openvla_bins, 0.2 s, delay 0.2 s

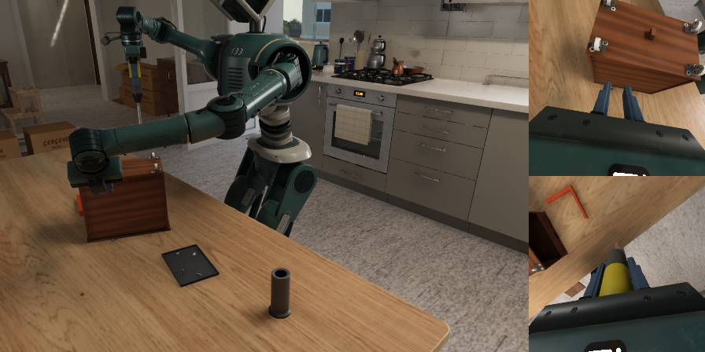R -448 -331 1371, -1 93 38, -30 -36 88, 37. L -401 33 975, -21 44 87, 95 -12 29, 22. Base. Camera 577, 1 -93 -38

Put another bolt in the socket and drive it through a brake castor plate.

128 150 136 128 128 128 2 128 150 137 128 128 128 52 128 128 128
